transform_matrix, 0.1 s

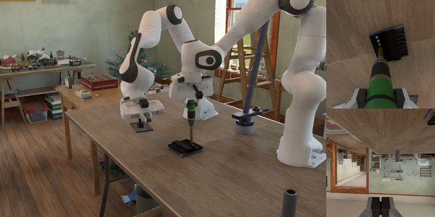R 562 -35 171, 9 91 -39, -99 10 0, 3. L 365 18 219, -1 1 -100, 96 -27 -1, 35. Camera 1202 1146 635, -50 -82 -30, -85 52 -2
right matrix: -0.040 -0.995 0.093 0.562 -0.391 0.101 0.915 -0.035 -0.919 0.000 -0.393 0.171; gripper: 0.003
left matrix: 0.266 0.964 -0.006 0.365 0.964 -0.266 0.014 0.018 0.012 -0.009 -1.000 0.219; gripper: 0.035

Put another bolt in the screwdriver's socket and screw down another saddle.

right matrix: -0.040 -0.995 0.093 0.563 -0.391 0.101 0.915 -0.032 -0.919 0.000 -0.393 0.171; gripper: 0.000
left matrix: 0.267 0.964 -0.005 0.364 0.964 -0.266 0.015 0.019 0.014 -0.009 -1.000 0.214; gripper: 0.000
